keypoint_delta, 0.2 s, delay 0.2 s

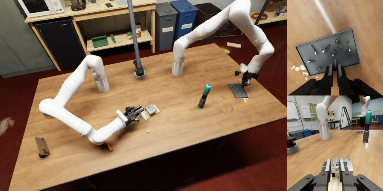R -69 816 578, 71 12 69, 69 8 -72, 17. L 717 864 814, 1 100 -1, 27 0 96, 8. Camera 923, -4 76 65, 100 5 0

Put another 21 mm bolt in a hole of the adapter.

R500500500 L464476438494500495502500510
